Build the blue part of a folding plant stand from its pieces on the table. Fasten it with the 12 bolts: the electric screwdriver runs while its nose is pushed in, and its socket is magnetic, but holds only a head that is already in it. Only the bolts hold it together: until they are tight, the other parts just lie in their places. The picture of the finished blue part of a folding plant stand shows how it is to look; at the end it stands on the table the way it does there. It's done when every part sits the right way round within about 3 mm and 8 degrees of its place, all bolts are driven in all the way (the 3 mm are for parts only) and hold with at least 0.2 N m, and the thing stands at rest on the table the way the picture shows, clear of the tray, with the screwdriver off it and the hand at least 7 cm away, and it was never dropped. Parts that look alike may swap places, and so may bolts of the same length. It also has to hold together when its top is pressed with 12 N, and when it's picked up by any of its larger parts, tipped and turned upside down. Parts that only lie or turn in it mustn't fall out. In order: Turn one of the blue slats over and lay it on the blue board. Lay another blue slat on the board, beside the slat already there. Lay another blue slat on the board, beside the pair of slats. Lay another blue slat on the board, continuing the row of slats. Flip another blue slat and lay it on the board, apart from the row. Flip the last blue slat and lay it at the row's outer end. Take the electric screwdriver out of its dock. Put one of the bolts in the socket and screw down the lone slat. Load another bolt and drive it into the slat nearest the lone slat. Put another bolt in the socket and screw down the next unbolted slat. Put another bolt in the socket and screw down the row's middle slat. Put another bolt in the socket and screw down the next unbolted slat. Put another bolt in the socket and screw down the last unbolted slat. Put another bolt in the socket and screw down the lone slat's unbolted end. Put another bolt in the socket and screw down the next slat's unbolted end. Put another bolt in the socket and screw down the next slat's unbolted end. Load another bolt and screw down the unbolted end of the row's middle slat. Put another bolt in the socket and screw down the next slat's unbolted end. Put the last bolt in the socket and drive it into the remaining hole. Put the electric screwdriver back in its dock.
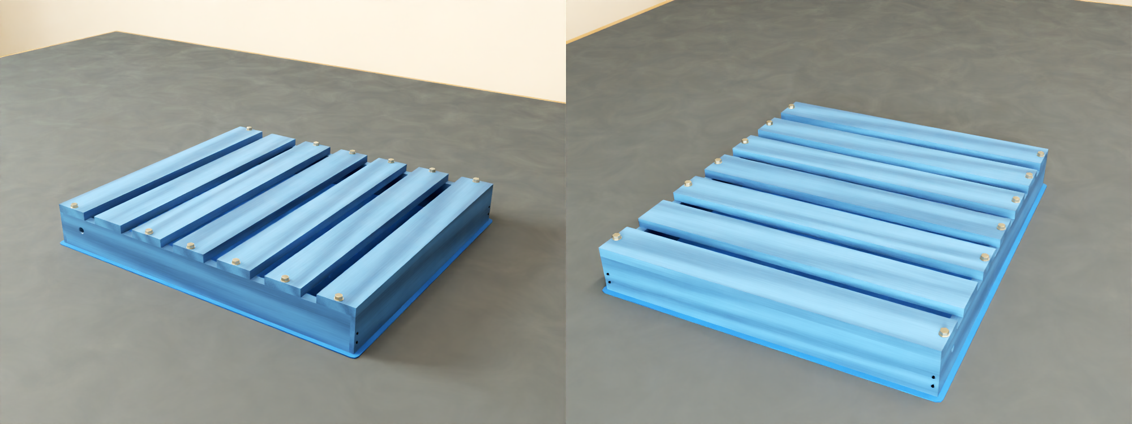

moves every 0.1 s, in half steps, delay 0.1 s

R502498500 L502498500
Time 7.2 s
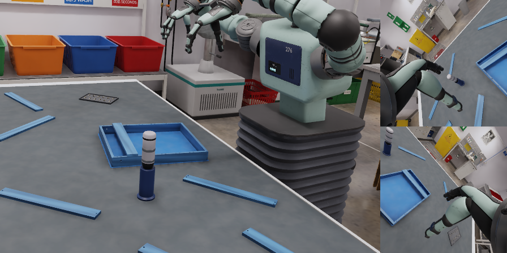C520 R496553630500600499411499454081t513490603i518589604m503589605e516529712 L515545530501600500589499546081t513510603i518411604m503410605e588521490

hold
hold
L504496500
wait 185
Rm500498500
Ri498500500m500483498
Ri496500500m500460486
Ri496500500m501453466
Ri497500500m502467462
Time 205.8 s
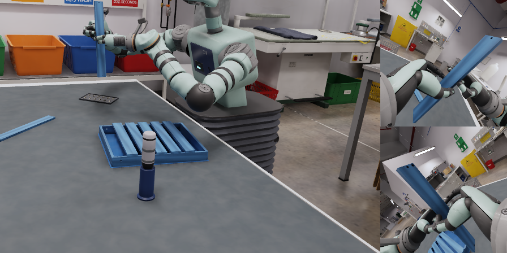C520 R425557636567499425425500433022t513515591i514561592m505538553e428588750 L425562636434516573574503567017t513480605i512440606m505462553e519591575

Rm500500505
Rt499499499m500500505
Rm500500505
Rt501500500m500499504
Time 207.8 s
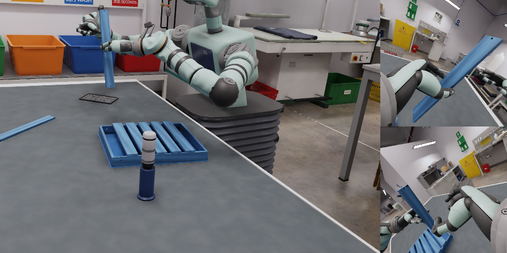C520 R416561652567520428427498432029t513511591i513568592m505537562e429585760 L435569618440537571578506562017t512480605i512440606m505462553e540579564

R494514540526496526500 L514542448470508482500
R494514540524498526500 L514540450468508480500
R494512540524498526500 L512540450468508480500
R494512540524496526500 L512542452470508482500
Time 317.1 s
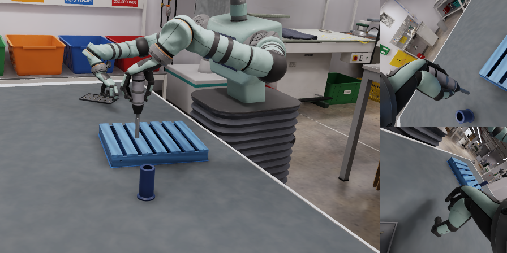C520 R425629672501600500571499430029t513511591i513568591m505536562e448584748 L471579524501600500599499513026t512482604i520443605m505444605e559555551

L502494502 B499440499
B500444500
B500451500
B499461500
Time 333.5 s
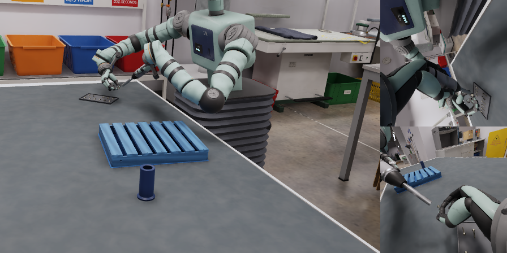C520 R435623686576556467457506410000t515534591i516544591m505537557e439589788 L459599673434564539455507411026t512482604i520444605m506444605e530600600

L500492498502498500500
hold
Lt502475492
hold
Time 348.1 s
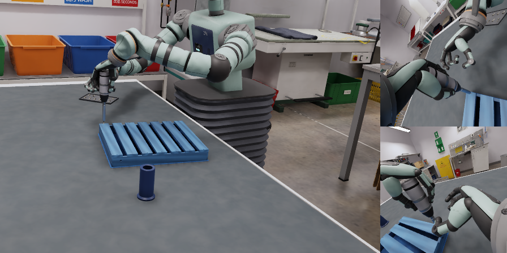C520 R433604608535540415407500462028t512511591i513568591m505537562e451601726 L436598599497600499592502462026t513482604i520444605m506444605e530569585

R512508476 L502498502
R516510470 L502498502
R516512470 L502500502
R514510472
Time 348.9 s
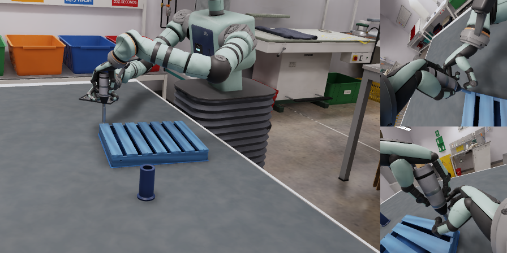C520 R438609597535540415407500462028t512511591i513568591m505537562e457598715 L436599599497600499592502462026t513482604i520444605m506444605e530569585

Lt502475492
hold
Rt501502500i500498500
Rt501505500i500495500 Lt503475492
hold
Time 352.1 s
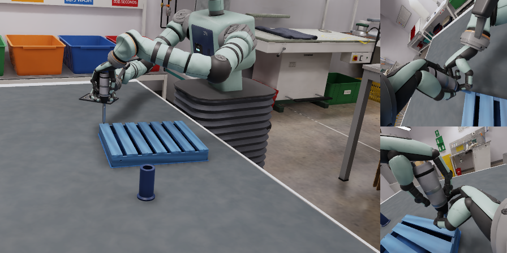C520 R438610597535540415407500462011t515523590i516555591m506538552e457598715 L436599599497600499592502462032t514486605i520441605m506441605e530569585

Lt499501500
hold
Lt499499500i500499500
L500496504t499499500
L500494504t499498500
L502494502500500496500
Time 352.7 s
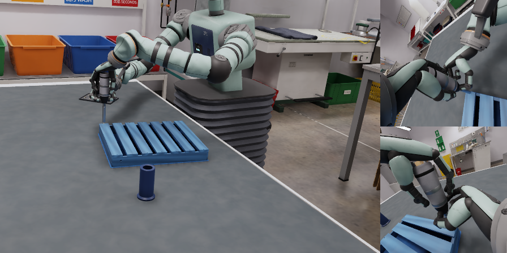C520 R438610597535540415407500462010t515523590i516555591m506538552e457598715 L436599599497600499592502462038t512487605i520437605m506437605e530569585

Rt502510496 L504494502502500492500
L502498504t500499500
L502500504
R502496504 L502504504
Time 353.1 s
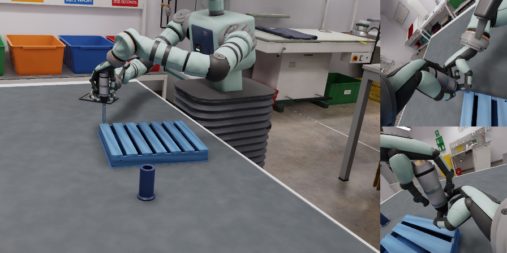C520 R438610597535540415407500462011t515523590i516555591m506538552e457598715 L436599599501600500592499462036t512485605i520436605m506437605e529568585

R504498504 L502504502
R502500502 L502506502t501500500
R502502502 L502508502
R502502502 L500508502
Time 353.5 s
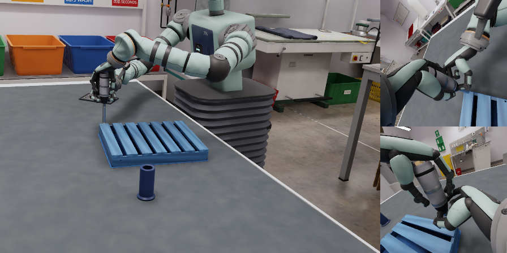C520 R438610597535540415407500462010t515523590i516555591m506538552e458598715 L437600599500600500592500462036t512485605i520436605m506437605e529569585

R502502502 L500508502
hold
R502498502
R502498502 Li500504500m500504500
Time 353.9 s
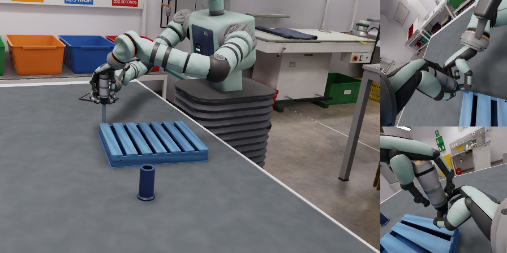C520 R438611597535540415407500462010t515523590i516555591m506538552e458598715 L436601599500600500592500462036t513485605i520436605m506437605e529569586

L502506502i500505500m500505500
Li500505500
R502498502 Li500505500m500505500
Li500505500m499500500
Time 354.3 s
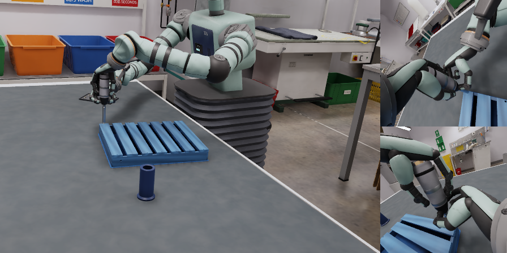C520 R438611597535540415407500462010t515523590i516555591m506538552e458598715 L437601599500600500592500462032t513485605i520441605m506441605e529570586

Lt500496500i499501500m500501500
Lt501486498i499505499m500506498
Lt501477494i498510497m500511496
Lt502476493i498513496m499512495
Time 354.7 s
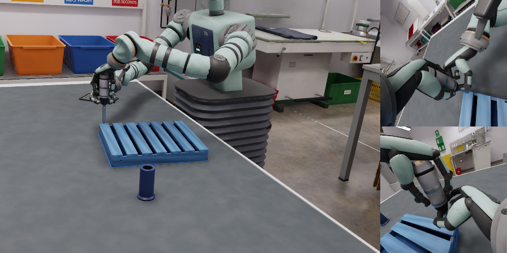C520 R438611597535540415407500462010t515523590i517555591m506538552e458598715 L436601599500600500592500462028t513482604i520442606m506442605e529570585

Lt502475492i498515496m499514495
R502498502
hold
hold
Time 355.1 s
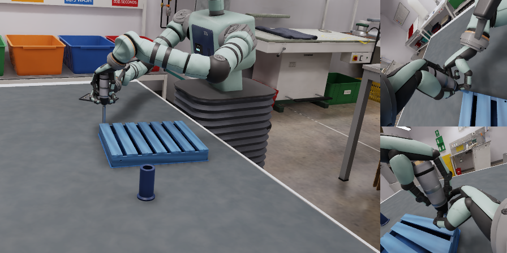C520 R438611597535540415407500462010t516523590i517555591m506538552e458598715 L437601599500600500592500462026t513481604i520443606m505443605e529570586

L502504502
R502498502 Li498514495
L502506502t501475492
hold
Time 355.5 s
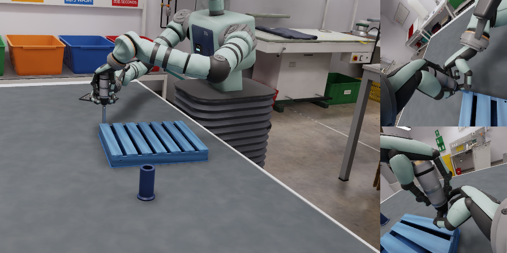C520 R438611597535540415407500462010t516523590i517555591m506538552e458599715 L437601599500600500592500462026t513481604i520443606m505443605e529570586

R502498502
hold
R502498502
L502506502
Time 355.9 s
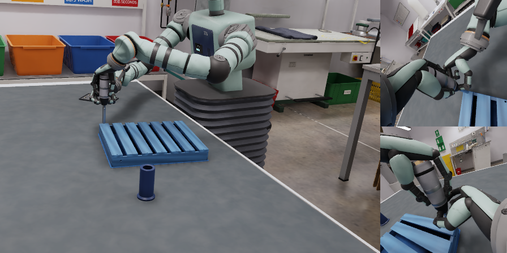C520 R438612597535540415407500462010t516523590i517555591m506538552e458599715 L437601599500600500592500462026t513481604i520443605m505443605e529570586

R502498502
hold
R502498502
hold
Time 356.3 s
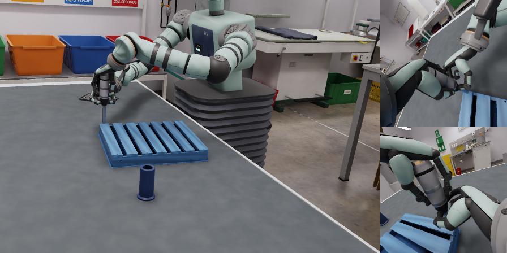C520 R438612597535540415407500462010t516523590i517555591m506538552e458599715 L437602599500600500592500462026t513481604i520443605m505443605e529570586

R502498502
hold
R502498502 L500506502
hold
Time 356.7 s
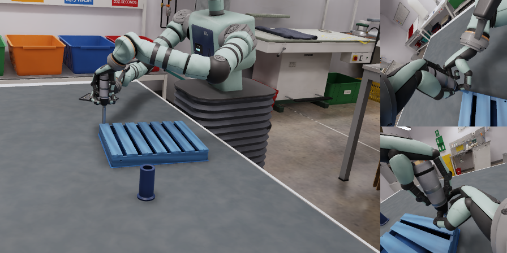C520 R438612597535540415407500462010t516523590i517555591m506538552e458599715 L437602599500600500592500462026t513481604i520443605m505443605e529570586

hold
R502498502
L502506502
hold
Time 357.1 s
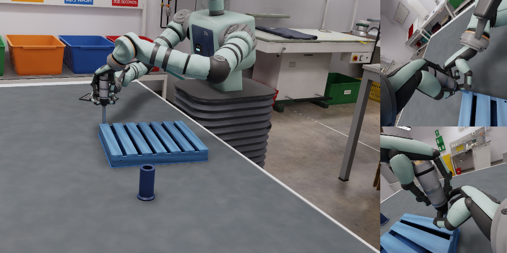C520 R438612597535540415407500462010t516523590i517555591m506538552e458599715 L436602599500600500592500462026t513482604i520443605m505443605e529570586

hold
R502498502
hold
Rt502510497i501485492 L502506502498500498500t498475492m500512495
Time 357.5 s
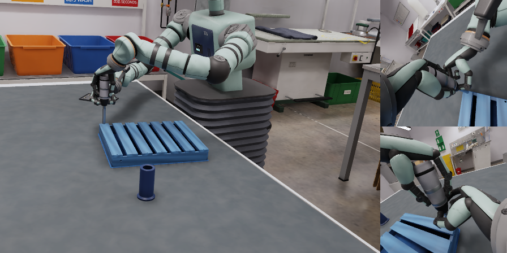C520 R438612597535540415407500462010t515524589i517555592m506538552e458599715 L436602599500600500592500462026t515482604i520443605m505444605e529570586

hold
hold
hold
hold
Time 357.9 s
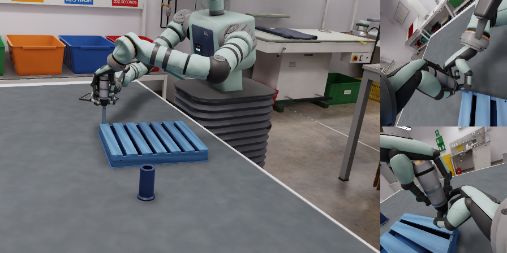C520 R438613597535540415407500462010t515524589i517555591m506538552e458599715 L437602599500600500592500462026t513481604i520443605m505443605e529570586

hold
hold
Lt499475492
Rt502510496
hold
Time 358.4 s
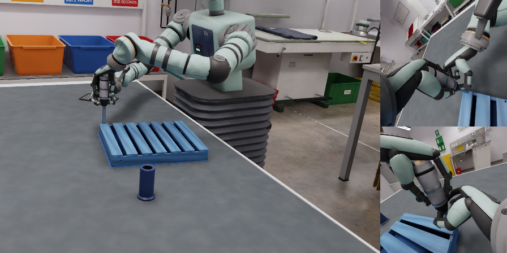C520 R438613597535540415407500462010t515524590i517555591m506538552e458599715 L437602599500600500592500462026t513481604i520443605m505443605e529570586

hold
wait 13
Lt499476492
hold
hold
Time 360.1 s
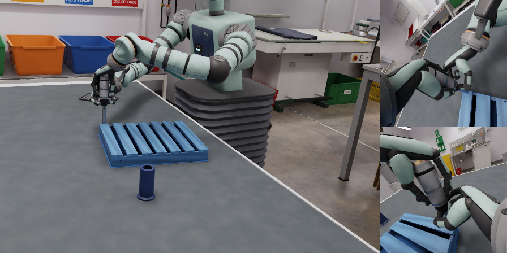C520 R438613597535540415407500462010t516524590i517555591m506538552e458599715 L437602599500600500592500462026t513481604i520443605m505443605e529570586

hold
hold
hold
hold
hold
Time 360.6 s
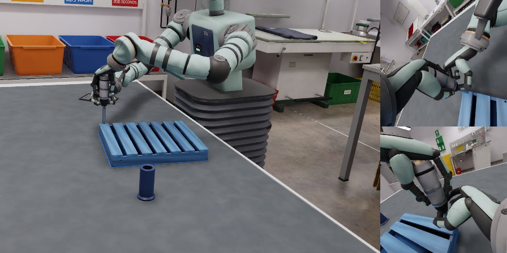C520 R438613597535540415407500462010t516524590i517555591m506538552e458599715 L437602599500600500592500462026t513482604i520443605m505443605e529570586

hold
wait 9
Rt502510497
hold
hold
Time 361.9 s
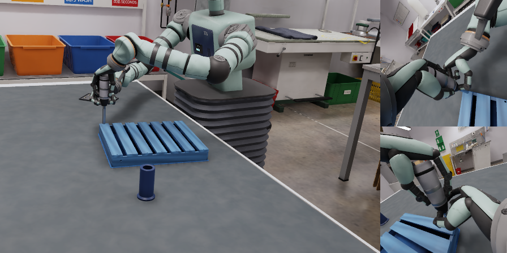C520 R438613597535540415407500462010t516523590i517555591m506538552e458599715 L437602599500600500592500462026t512482604i520443605m505443605e529570586

Rt502510496
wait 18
L502504500
R502494502t501508497i500487494 L502502502
Rt501503499i500495498 L502500502i498515495
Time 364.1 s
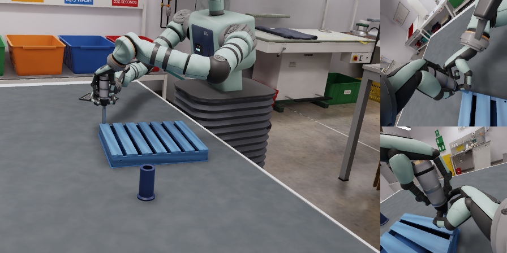C520 R438612597535540415407500462010t516523590i516555591m506538552e458599715 L437602599500600500592500462026t512482604i520443605m505443605e529570586

R502494502t500499500i501500500 L502498502
R502494504t500499500i501501500 L502496502
R500492510t500498500i501501500 L502496500
R494488520t500497500i500502500 L502498500500500500500
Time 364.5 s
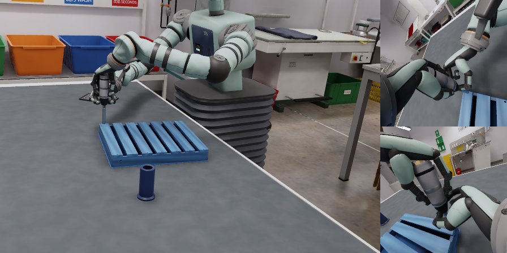C520 R438611597535540415407500462013t516522590i516558592m506538552e458599716 L437601599500600500592500462026t511481604i521444605m505443605e529570585

R490484530t499495500i500504500m500500501e478502526 L504498498504500500500
R490482534t498490501i498510500m500499505 L506500492508500502500t501476492
R488482534t497492500m500500506 L508502484514500506500
R490486528i497506500m500500505 L512502478520500508500
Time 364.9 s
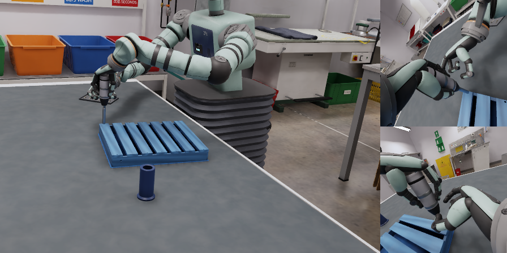C520 R435608604534540415407500462026t514513591i515566592m506537556e454601722 L437601597498600507592505462026t511482604i521444605m505443605e531571585

R494490518m500500505 L514506474524500508500
R498492510t500499500 L512508472524500510500
Rm500500503 L512506472524500510500t502476492m500514494
R502498502 L512506476522500508500
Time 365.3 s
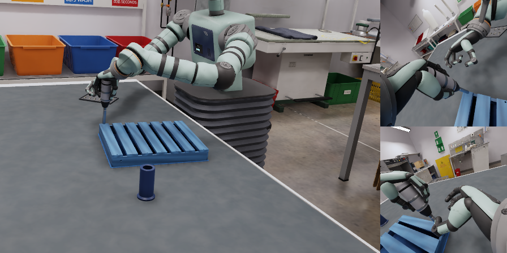C520 R434607607534540415407500462029t513511590i513568592m505537561e452601724 L440602592490596526591519464026t511481604i521444605m505443605e535576585

L510504482518500506500
L508498490512500504500
L506490494506500502500
L504480494t503475492
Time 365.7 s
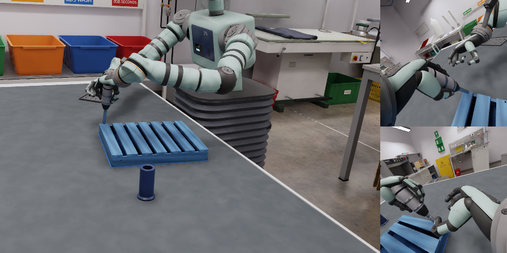C520 R434608606535540415407500462029t513511590i513568592m505537562e452601724 L441602588486592536591526467026t511482604i521444605m505443605e536578586

L504470494m500513495
L504466492
L504466488
L502470490t505475492
